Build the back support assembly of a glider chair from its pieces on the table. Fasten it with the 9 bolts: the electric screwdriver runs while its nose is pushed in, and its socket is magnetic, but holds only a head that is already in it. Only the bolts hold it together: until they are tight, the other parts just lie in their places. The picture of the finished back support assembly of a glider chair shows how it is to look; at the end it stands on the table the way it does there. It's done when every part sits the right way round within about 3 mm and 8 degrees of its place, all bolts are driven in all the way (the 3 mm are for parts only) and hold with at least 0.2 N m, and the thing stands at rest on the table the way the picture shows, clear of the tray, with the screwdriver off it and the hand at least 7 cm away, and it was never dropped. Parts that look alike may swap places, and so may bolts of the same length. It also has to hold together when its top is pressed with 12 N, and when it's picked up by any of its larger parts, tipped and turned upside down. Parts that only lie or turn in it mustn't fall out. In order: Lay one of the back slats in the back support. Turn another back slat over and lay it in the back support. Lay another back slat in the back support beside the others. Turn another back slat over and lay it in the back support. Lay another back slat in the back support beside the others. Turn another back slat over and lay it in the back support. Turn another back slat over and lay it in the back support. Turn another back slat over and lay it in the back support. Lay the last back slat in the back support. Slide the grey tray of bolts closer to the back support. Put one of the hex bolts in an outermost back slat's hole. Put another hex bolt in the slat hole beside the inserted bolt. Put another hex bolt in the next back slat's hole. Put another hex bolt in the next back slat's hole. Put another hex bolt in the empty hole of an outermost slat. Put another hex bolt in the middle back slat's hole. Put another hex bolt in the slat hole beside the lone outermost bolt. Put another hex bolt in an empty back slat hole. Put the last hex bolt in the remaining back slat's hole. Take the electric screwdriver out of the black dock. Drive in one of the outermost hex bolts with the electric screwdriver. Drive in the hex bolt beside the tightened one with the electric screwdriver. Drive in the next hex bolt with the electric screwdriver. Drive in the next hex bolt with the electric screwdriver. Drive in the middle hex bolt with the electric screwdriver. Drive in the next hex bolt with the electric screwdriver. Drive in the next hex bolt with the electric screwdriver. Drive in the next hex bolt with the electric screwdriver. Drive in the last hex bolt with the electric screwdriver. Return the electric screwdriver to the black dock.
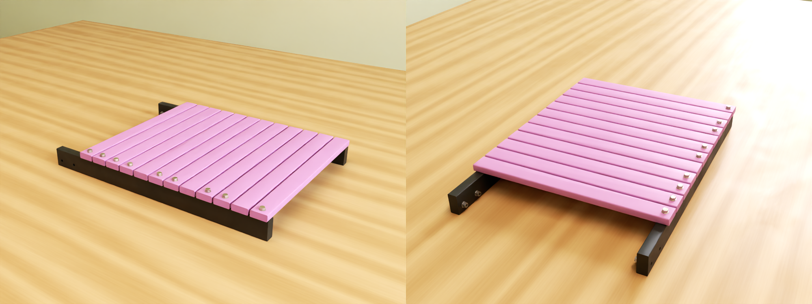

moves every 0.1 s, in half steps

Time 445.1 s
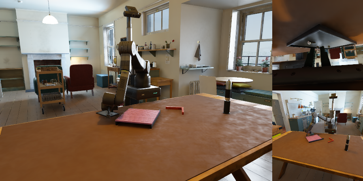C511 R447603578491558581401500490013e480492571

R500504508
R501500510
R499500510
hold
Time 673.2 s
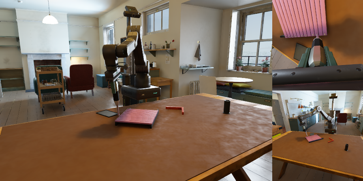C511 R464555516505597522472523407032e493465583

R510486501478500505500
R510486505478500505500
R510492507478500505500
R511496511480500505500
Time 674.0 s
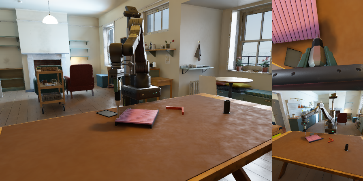C511 R467554517500600500471500404033e497452594

hold
hold
hold
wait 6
R496496504
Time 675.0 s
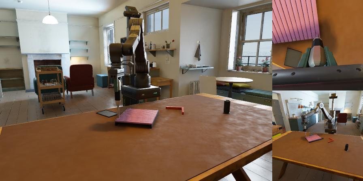C511 R467554517500600500471500404033e497452594

R492496504
R488498507
R486500507
R488500505
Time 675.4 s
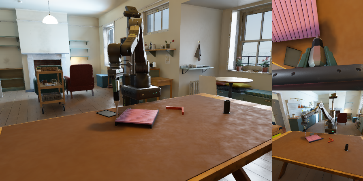C511 R465555517500600500471500404033e495452594

R494498504
R498498502
hold
hold
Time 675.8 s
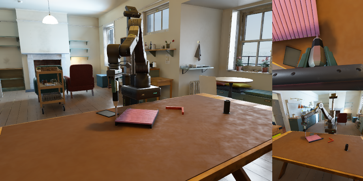C511 R464555517500600500471500404033e495453593

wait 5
R502498502
R502502502
R502504502
hold
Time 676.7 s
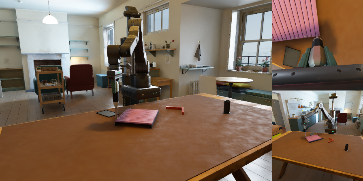C511 R464556517500600500471500404033e495453593

hold
hold
hold
hold
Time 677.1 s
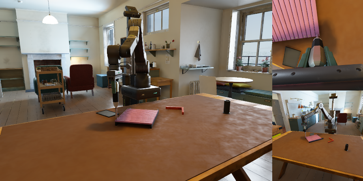C511 R464557517500600500471500404033e495453593

hold
hold
hold
hold
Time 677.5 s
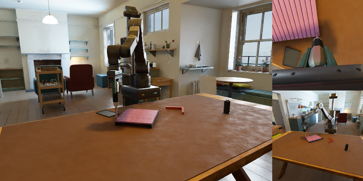C511 R464557517500600500471500404033e495453593

hold
hold
hold
R500498504
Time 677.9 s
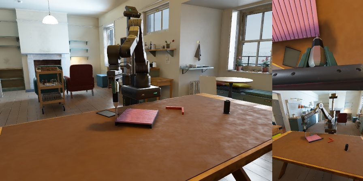C511 R464557517500600500471500404033e495453593

R500502504
R500506502
R500508502
hold
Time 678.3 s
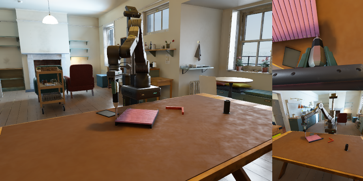C511 R464557517500600500471500404033e495454592

hold
hold
R502504504
R502506504
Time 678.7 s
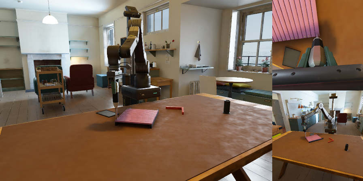C511 R464557517500600500471500404033e495454592

hold
hold
hold
hold
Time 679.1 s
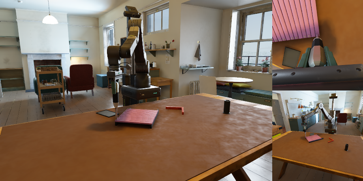C511 R464557517500600500471500404033e495454592

hold
hold
hold
hold
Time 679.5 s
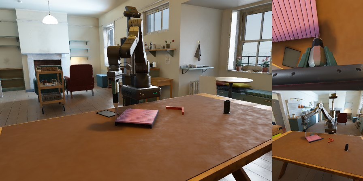C511 R464558517500600500471500404033e495454592

R500506504
hold
hold
hold
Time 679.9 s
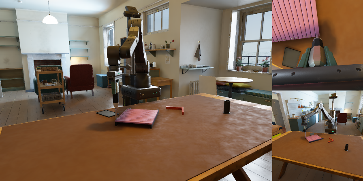C511 R464558517500600500471500404033e495454592

hold
hold
hold
hold
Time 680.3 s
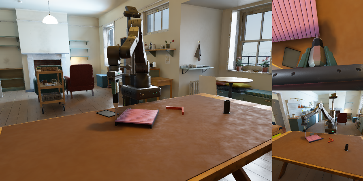C511 R464558517500600500471500404033e495454592

hold
R502506504
hold
hold
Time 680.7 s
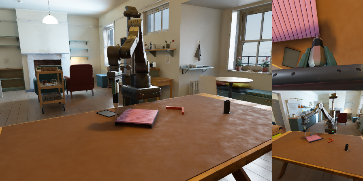C511 R464558517500600500471500404033e495454592

hold
hold
hold
hold
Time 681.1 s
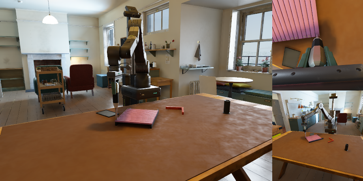C511 R464558517500600500471500404033e495454592

R500508504
hold
R500508504
R502508504
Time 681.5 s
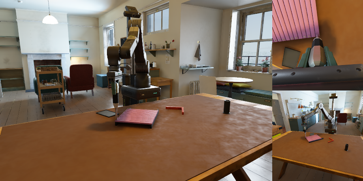C511 R464558517500600500471500404033e495454592

R502510502
hold
hold
R500508504
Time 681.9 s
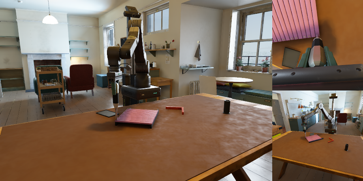C511 R464559517500600500471500404033e495454592

R500510504
hold
hold
hold
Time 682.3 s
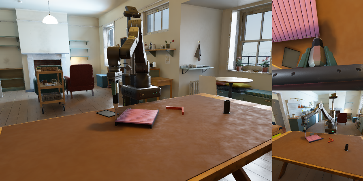C511 R464559517500600500471500404033e495454592

R502510504
hold
hold
hold
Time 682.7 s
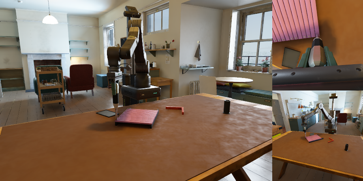C511 R464559517500600500471500404033e495454592

R502510504
hold
hold
R500510504
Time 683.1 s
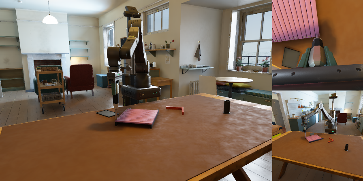C511 R464559517500600500471500404033e495454592

hold
hold
R502510504
hold
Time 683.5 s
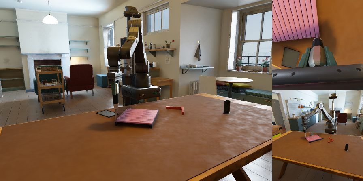C511 R464559517500600500472500404033e495454592

hold
hold
hold
hold
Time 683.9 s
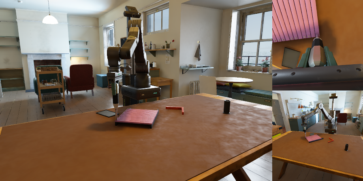C511 R464559517500600500471500404033e495454592

hold
hold
hold
hold
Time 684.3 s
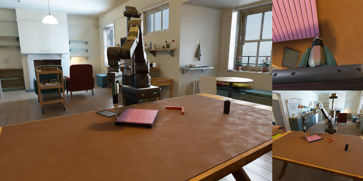C511 R464559517500600500471500404033e495454592

hold
hold
hold
hold
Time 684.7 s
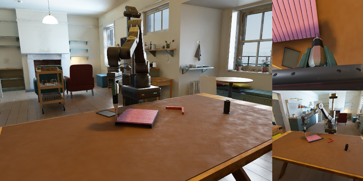C511 R464559517500600500471500404033e495454592

hold
hold
hold
hold
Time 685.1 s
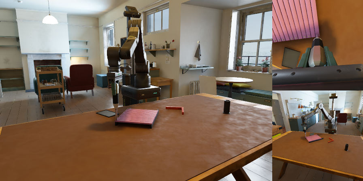C511 R464559517500600500471500404033e495454592

hold
hold
hold
hold
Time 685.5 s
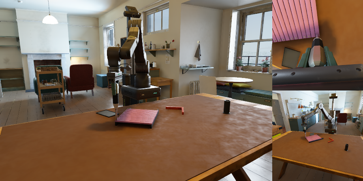C511 R464559517500600500471500404033e495454592

hold
hold
hold
hold
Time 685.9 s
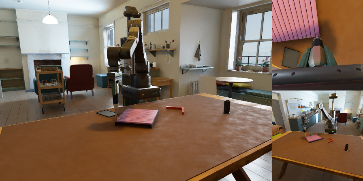C511 R464559517500600500471500404033e495454592

hold
hold
hold
hold
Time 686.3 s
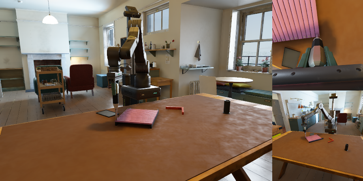C511 R464559517500600500471500404033e495454592

hold
hold
hold
hold
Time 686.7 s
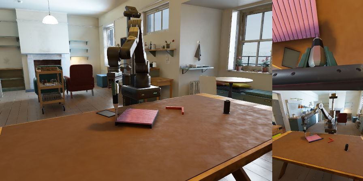C511 R464559517500600500471500404033e495454592

hold
hold
hold
hold
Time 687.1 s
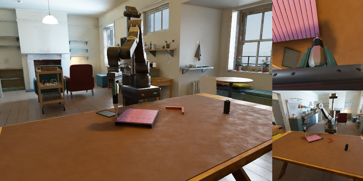C511 R464559517500600500471500404033e495454592

hold
hold
hold
hold
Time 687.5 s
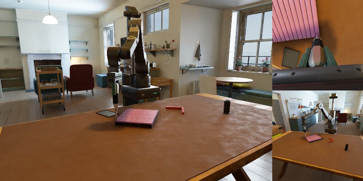C511 R464559517500600500471500404033e495454592

hold
hold
hold
hold
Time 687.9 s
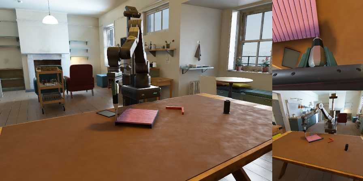C511 R464559517500600500471500404033e495454592

hold
hold
hold
hold
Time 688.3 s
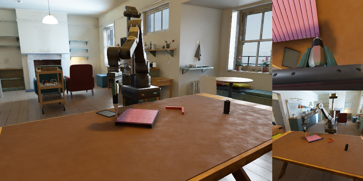C511 R464559517500600500471500404033e495454592

hold
hold
hold
hold
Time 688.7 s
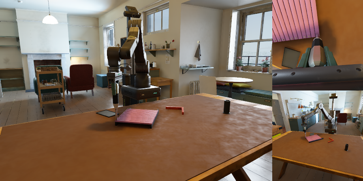C511 R464559517500600500471500404033e495454592

hold
hold
hold
hold
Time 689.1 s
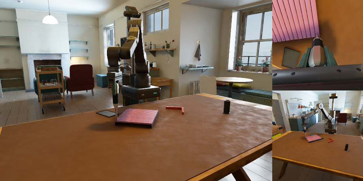C511 R464559517500600500471500404033e495454592

hold
hold
hold
hold
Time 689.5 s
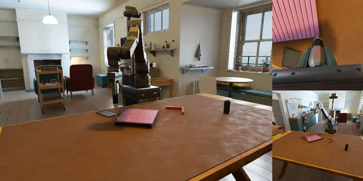C511 R464559517500600500471500404033e495454592

hold
hold
hold
R505504516492500502500
